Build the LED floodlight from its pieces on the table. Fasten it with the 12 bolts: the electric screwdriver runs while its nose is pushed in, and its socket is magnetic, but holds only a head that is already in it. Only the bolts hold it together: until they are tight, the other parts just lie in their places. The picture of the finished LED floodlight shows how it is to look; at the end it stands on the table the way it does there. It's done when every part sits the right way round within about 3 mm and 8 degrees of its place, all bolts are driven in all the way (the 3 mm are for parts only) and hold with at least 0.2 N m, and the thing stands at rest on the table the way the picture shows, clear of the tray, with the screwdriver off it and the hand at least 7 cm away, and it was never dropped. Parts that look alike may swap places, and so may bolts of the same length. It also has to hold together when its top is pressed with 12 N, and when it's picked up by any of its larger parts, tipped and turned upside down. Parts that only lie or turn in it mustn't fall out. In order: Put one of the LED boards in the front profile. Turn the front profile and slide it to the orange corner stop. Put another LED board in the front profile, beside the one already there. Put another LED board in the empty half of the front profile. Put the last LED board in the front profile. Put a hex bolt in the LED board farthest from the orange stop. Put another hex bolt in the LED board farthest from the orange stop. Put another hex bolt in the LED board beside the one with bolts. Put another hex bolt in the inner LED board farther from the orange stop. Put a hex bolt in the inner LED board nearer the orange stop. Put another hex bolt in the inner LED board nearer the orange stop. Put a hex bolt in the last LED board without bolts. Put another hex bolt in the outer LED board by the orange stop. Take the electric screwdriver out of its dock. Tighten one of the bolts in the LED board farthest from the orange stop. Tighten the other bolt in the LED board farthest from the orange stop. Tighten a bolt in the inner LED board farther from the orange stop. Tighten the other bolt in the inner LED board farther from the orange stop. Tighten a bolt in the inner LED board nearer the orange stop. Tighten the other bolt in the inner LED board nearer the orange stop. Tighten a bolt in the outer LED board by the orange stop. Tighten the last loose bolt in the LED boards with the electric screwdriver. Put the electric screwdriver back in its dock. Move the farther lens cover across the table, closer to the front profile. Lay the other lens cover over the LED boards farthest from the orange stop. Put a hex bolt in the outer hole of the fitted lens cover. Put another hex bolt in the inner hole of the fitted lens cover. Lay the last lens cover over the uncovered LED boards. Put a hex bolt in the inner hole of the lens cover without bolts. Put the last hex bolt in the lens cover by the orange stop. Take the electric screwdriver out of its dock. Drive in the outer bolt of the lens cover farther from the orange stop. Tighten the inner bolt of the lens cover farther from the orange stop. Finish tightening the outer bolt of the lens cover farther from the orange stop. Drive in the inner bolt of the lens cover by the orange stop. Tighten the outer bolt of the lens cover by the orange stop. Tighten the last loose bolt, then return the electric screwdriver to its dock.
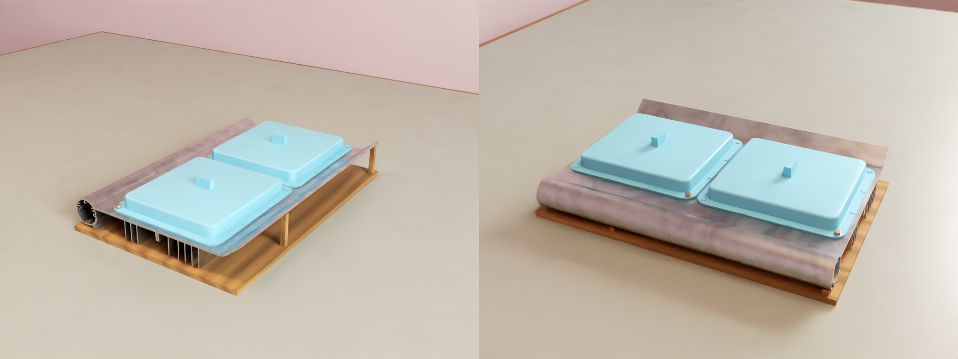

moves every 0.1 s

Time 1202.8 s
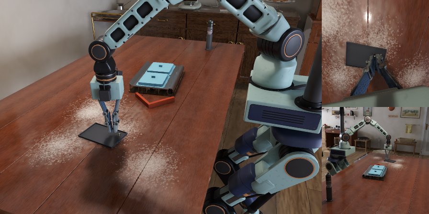C529 R454629443501600502600499495006e524507434

R522486538492509491500
R526491540490510491500
R527495541489511492500
R527497540487512492500
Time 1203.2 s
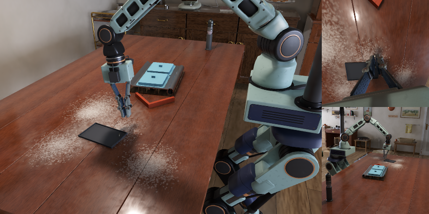C529 R465624459512599489598487483006e524502449

R529498538485513493500
R529496537484514495500
R529494537482516498500
R528493538480518501500
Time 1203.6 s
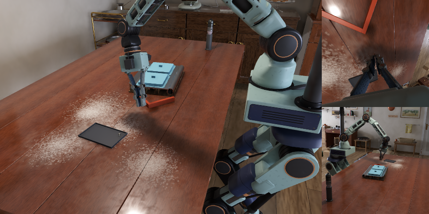C529 R480622477513591460590472465006e526500469

R525492539479520504500
R522490539479521508500
R519489541481522511500e519502552
R516490544483523514500
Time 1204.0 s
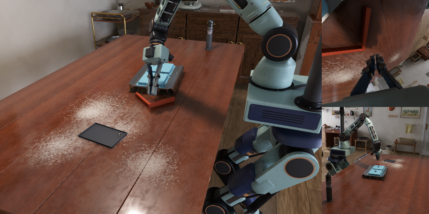C529 R490617494485574434579469448006e534500493

R515491545487523516500
R514490546490522516500
R515490546493521516500
R516492546495521516500e526508533
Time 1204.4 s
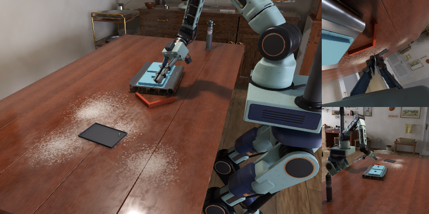C529 R497613513446554436565478427006e547502512

R518495545498520515500
R519498544500520514500
R520500544501519514500
R522502543502519513500
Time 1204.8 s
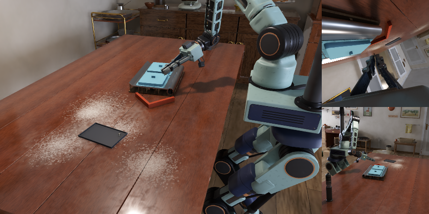C529 R504611530422541453547488412006e558507524

R524505541504518511500
R524509535504515509500
R517513524503511506500
R509515513502506503500
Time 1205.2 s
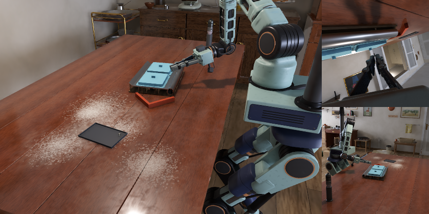C529 R515615548407528477524499403006e568514533

R503510504
R501504501500501500500
hold
hold
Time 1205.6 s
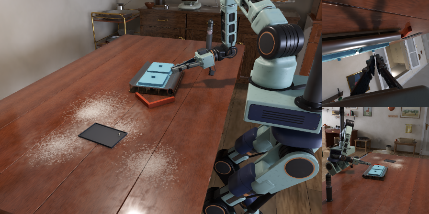C529 R516618549406527479522500402006e569516535

hold
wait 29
R498501506e495503500
R495504512
R492506518
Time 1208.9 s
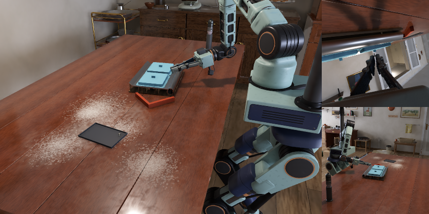C529 R515618550406528479522500402006e568518536

R491507521
R493508518
R495509512
R498508505
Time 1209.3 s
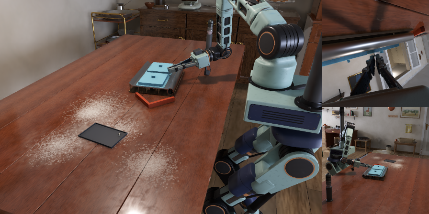C529 R512622559406527479522500402006e567523538

R499506501
R500505500
R500504500
hold
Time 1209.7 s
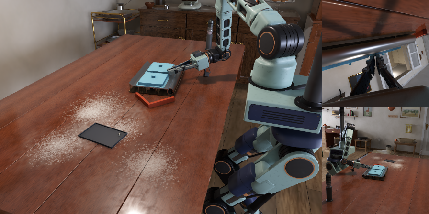C529 R512624559406527479522500402006e567525539

hold
hold
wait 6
R500500500500500499500
R500501499500501498500
